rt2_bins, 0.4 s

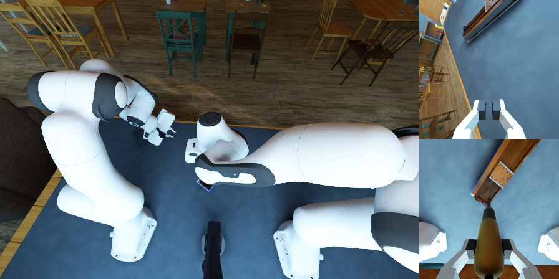R 272 37 229, 0 -1 -100, 4 -100 1, 35. L 515 275 102, -1 -81 -59, -58 48 -66, 9. Camera -87 7 904, 58 5 -81, 9 -100 0

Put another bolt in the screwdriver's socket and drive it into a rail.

0 128 128 128 128 128 128 255 139 166 120 181 71 60 225
